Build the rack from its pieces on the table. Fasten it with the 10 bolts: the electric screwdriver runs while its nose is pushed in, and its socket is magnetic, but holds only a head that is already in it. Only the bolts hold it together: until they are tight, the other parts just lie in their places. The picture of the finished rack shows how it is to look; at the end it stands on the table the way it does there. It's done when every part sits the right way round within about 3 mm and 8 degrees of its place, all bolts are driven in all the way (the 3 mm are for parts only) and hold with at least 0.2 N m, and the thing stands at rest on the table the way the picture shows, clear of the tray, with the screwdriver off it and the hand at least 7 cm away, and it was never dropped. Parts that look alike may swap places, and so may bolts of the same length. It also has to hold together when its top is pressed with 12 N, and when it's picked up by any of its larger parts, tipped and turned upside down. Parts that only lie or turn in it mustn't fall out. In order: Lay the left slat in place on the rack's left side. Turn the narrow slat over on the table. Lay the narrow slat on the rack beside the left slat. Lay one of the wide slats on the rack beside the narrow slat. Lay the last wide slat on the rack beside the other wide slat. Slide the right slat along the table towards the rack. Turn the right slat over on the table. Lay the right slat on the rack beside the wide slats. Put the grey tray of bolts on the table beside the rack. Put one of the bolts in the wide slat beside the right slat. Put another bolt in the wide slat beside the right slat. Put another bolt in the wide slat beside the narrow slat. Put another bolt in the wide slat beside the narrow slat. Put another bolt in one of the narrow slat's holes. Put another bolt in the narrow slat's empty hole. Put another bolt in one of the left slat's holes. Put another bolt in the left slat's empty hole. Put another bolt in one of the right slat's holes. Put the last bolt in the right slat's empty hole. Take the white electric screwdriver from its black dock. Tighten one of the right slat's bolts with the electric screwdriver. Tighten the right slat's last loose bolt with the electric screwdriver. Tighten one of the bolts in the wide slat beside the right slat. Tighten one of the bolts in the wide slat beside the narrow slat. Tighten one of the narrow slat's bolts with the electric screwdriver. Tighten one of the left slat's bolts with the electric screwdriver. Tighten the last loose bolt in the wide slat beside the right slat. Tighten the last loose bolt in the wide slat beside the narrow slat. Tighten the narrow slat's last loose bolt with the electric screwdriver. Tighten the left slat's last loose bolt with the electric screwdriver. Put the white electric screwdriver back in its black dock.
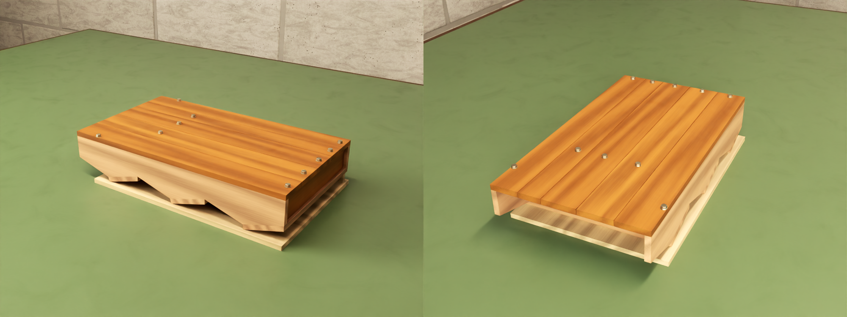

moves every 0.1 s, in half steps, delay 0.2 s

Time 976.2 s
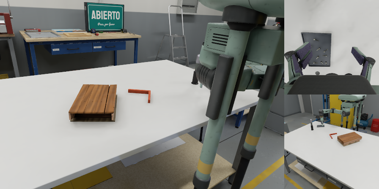C523 R612600522498600499403498526111e655553444

R537530513
R515526507502502498500
R504514504
hold
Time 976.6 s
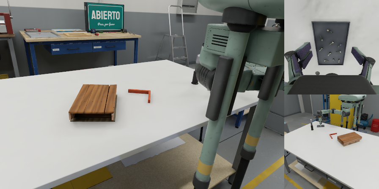C523 R622607526499600499404500528111e655556443

hold
hold
hold
hold
hold
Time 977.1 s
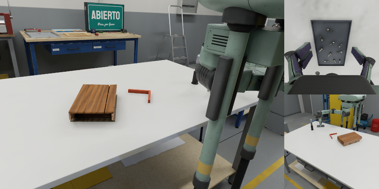C523 R621607526500600500404500528111e655556443

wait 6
R502502500
R502506500
R502510502
R500510502
R500508500
hold
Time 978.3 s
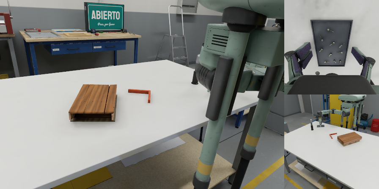C523 R622609526500600500404500528111e655557443

R500502500500500500469
hold
hold
hold
hold
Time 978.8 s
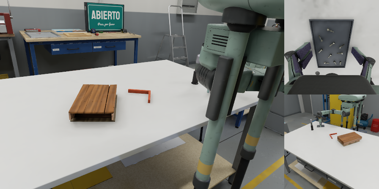C523 R622609526500600500404500528111e655557443

hold
hold
R500500500
hold
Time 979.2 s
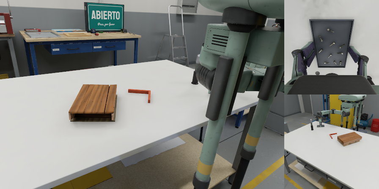C523 R622609526500600500404500528096e655557443

hold
hold
hold
hold
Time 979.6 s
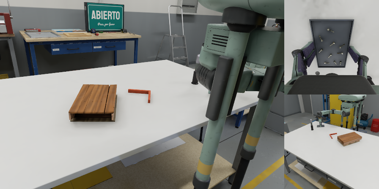C523 R622609526500600500404500528096e655557443

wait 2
Re475612512
hold
R498498500
R494488499e502488502
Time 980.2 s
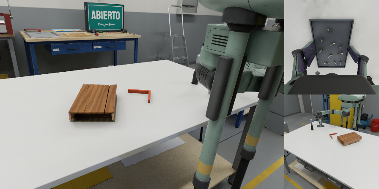C523 R622609526500600500404500527096e652570444

R484480503500504500500e505468508
R471476506500510500500e505458514
R455474508500514500500e502450522
R439480511500516500500e500440528
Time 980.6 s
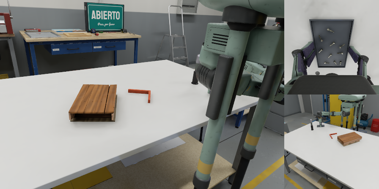C523 R618607527500600500405500531096e652566446

R425490511500518500500e495446536
R411494510500520500500
R405494512502524500500e477490556
R396492515502526500500
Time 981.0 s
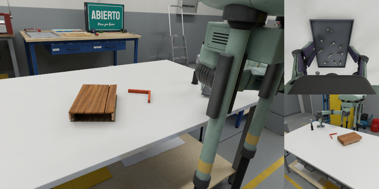C523 R606606529500600499409501542096e651557454

R392492517500526500500
R394490517500524502500
R392492517500526502500e452496570
R392494519500528500500
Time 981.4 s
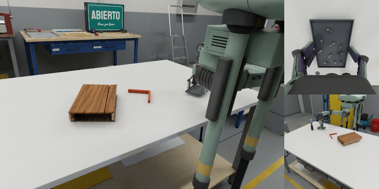C523 R584605532501600500419501558096e643557468

R394494519500526500500
R396496517502526500500
R394494517502526502500e434496563
R394494515502526502500
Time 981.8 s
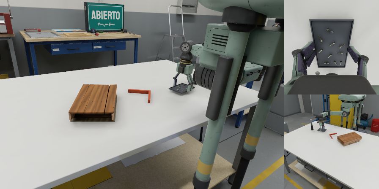C523 R561605536500600499432501573096e630557483

R392492513500526500500
R394492513500526500500e419492553
R396494513502526500500
R394496515502526500500
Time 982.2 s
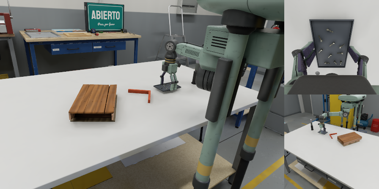C523 R539605539500600499447501585096e614556495

R396498513500526502500e412496539
R396496513502526502500
R394492515502526500500
R396492515502526500500e402490524
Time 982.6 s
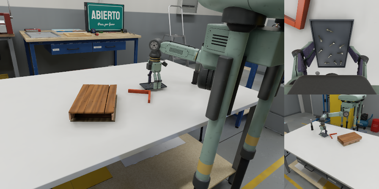C523 R517606542500600499466501594096e595555504

R396492517502526502500
R400492517502524502500
R410492516502522500500e407488506
R420492515502520500500
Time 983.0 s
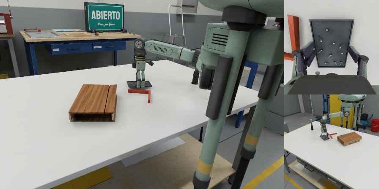C523 R495606545500600499484501599096e573554507

R433494512502516502500
R447498509502514502500
R465502507502510500500
R482506504
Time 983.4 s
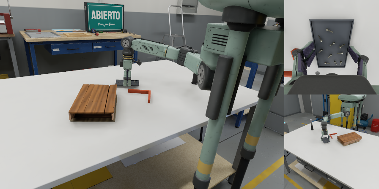C523 R479606548500600499498501600096e558553507

R494506503
R500504502500500502500
R500500500
hold
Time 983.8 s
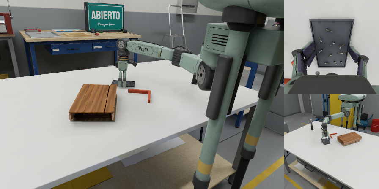C523 R475609549500600500502500600096e555554507

hold
hold
hold
hold
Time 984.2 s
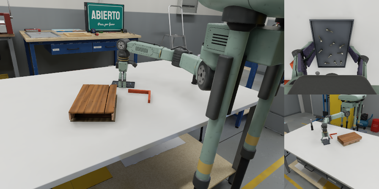C523 R475609549500600500502500600096e555554507

hold
R502496498
hold
hold
R500496500
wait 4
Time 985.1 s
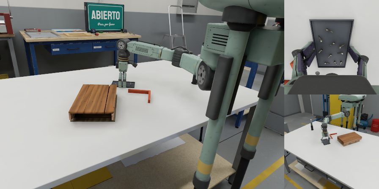C523 R475609549500600500502500600096e555554507

Re496524498
hold
hold
hold
hold
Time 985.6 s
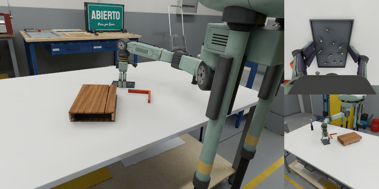C523 R475609549500600500502500600096e554557506

hold
hold
hold
hold
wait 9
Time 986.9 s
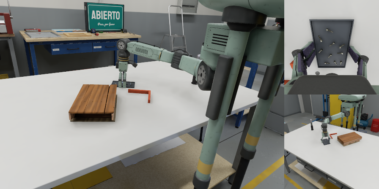C523 R475609549500600500502500600096e554557506

hold
hold
hold
hold
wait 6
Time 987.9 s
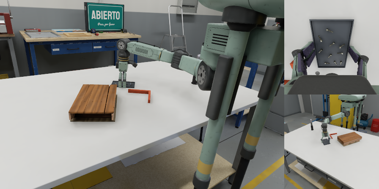C523 R475609549500600500502500600096e554557506

hold
hold
hold
hold
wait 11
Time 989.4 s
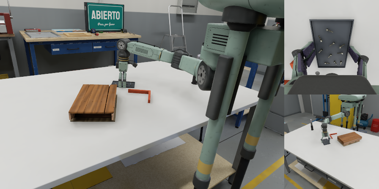C523 R475609549499600500502500600096e554557506

hold
hold
hold
hold
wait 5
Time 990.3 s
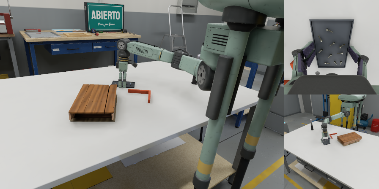C523 R475609549499600500502500600096e554557506

hold
hold
hold
hold
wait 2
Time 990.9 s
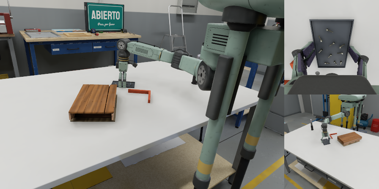C523 R475609549499600500502500600096e554557506

hold
hold
hold
hold
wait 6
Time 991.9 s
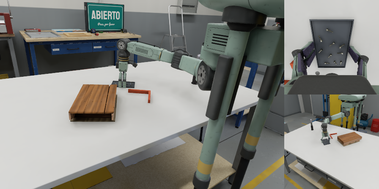C523 R475609549499600500502500600096e554557506

hold
hold
hold
hold
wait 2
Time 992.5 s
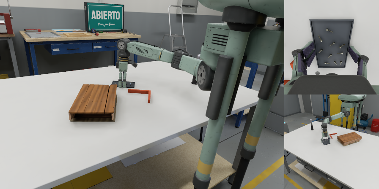C523 R475609549499600500502500600096e554557506

hold
hold
hold
hold
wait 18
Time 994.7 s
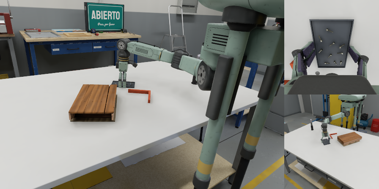C523 R475609549499600500502500600096e555557506

hold
hold
hold
hold
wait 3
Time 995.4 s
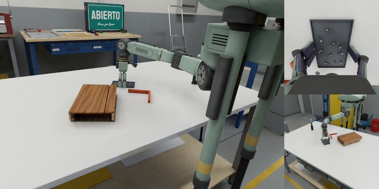C523 R475609549499600500502500600096e555557506

hold
R500502500500500500514
R500502500500500500509
hold
hold
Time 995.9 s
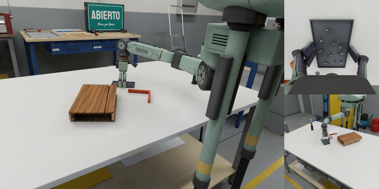C523 R475609549499600500502500600099e555558506

R500498498
R502490498
R502482500
R500474500
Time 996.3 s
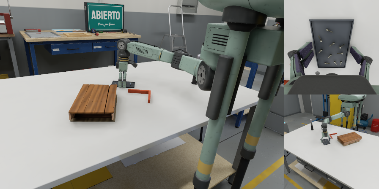C523 R475609549499600500502500600105e555557506

R498470500
R500466500
R504470500500506498500
R506484499500520500500e506488503
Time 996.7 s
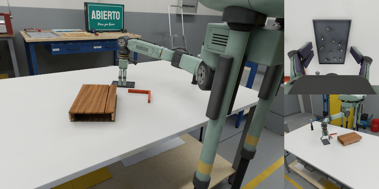C523 R475603549499600500502500600105e554555506

R508496497500528500460
R508500499500522500460
R504498498500512500460
R502500498500506500460
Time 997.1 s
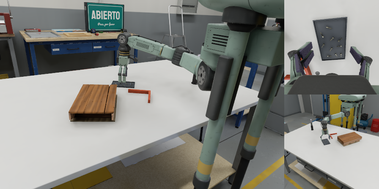C523 R476600548500600500516500599100e556553507

R502502500500504500460
R502502500500504500460
R502502500500504500460
R502502500500504500460
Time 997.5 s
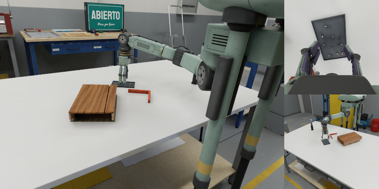C523 R477600548499600500520500598063e556554507

R502502502500506500461
R502502500
R502500500500504500500
R502500500500506500500
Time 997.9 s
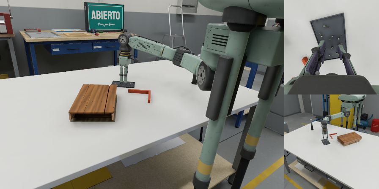C523 R477601549499600500524500597027e557554507

hold
R502502498498504500500
R502502498498504500500
R502502500500506500500
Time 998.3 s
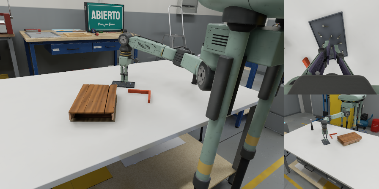C523 R478601548499600500527500596010e557554507

R504502500500510500500
R508508497500522500500
R512512495500532500500
R512514495500536500500
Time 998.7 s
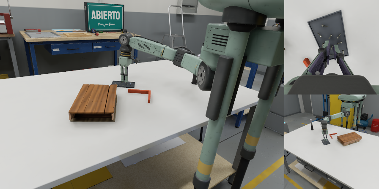C523 R478601548499600500533500594010e558555507

R512510499500532500500e514504501
R508506499
hold
R500500500500500500500
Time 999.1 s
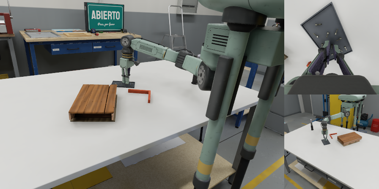C523 R481604548499600500554500584010e561557507

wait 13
R500502500
R500508498500500498500
R500514498
R500514498500498498500
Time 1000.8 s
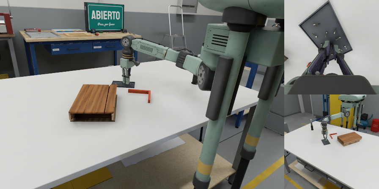C523 R481605548500600500554500584010e561557507

R500512500
hold
R500502500500500500490
hold
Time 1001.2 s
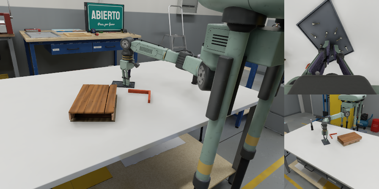C523 R481607547501600500553499585010e561558507

hold
hold
hold
hold
